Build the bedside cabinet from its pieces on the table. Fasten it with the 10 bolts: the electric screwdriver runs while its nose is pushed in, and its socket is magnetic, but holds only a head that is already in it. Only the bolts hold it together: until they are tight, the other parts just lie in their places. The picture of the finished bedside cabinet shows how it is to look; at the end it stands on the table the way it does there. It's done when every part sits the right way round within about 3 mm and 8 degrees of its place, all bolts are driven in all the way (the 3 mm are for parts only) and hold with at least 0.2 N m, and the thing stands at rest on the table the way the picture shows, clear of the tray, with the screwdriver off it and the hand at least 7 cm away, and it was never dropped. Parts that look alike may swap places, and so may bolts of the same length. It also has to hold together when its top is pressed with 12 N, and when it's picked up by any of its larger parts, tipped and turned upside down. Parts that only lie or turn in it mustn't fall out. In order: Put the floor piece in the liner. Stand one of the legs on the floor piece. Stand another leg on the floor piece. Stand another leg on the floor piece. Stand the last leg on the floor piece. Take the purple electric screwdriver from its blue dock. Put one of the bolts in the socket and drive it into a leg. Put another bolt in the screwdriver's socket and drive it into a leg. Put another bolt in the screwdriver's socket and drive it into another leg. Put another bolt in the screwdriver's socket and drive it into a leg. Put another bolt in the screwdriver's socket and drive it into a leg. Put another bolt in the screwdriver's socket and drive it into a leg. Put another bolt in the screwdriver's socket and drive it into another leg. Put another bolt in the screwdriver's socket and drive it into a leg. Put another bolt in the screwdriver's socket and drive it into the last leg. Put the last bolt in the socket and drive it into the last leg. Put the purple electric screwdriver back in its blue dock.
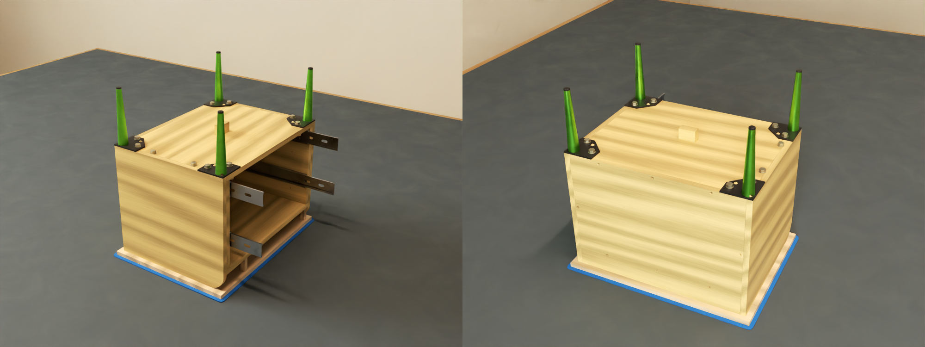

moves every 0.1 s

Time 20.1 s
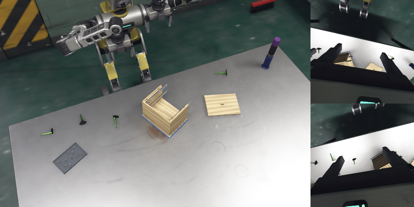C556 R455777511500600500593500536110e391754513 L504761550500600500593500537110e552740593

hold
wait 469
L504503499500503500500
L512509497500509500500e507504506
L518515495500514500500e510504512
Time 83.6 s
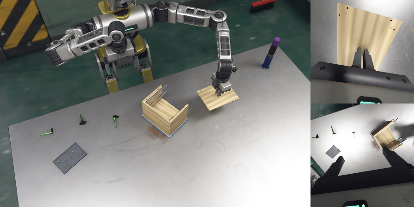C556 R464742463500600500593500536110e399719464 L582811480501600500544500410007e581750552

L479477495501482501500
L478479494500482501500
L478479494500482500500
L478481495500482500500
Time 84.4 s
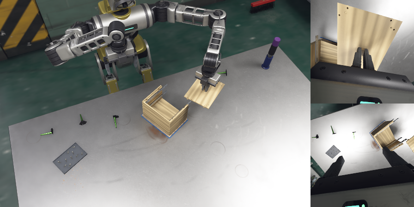C556 R464742463500600500593500536110e399719464 L561796475501600500585499447007e579744545

L476489495500482501500
L476490494500482500500
L476492494500482500500
L476494494500482500500
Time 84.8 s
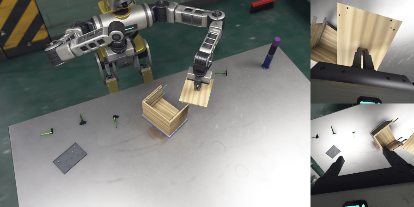C556 R463743463500600500593500536110e398719464 L551792472500600500596500473007e576741541

L476494494500482500500e492492488
L476495495500482500500
L476496495500482500500
L476497495500482501500
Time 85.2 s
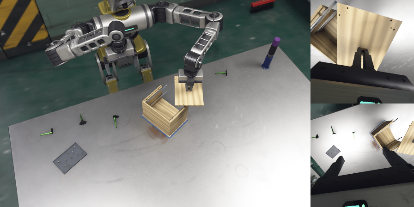C556 R463742463500600500593500536110e399719464 L540790470501600500600499501007e573739535

L477498495500482501500
L477500494499481500500
L477501494499481500500
L478501495500482500500
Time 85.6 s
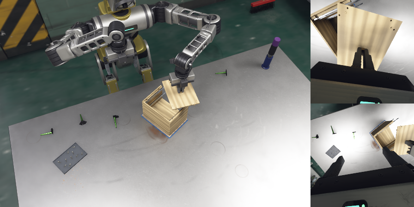C556 R463742463500600500593500536110e399719464 L531790468500600499597500526007e569738529

L479502496500482500500e490495488
L480503496500482500500
L480503496500482501500
L480504496500482501500
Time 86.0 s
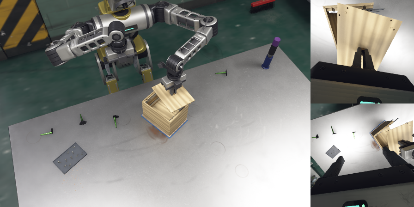C556 R463743463500600500593500536110e399719464 L520791466500600500584500555007e565736524

L481506496500482500500
L482510496500483500500
L485515496500486500500
L492520498500492500500
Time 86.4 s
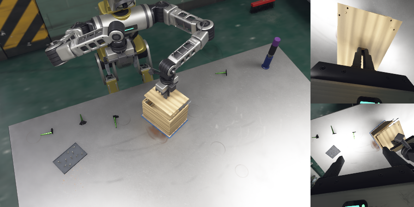C556 R463743463500600500593500536110e399719464 L514796464501600500570500572007e560738519

L498520499500497500500e499506497
L500514500
L500506500
L500502500
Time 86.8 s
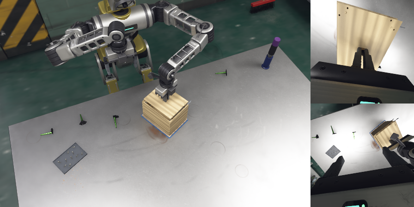C556 R463743463500600500593500536110e399719464 L513802464501600500568500573007e560740518

hold
hold
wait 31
L499502499
L498504498499500500500
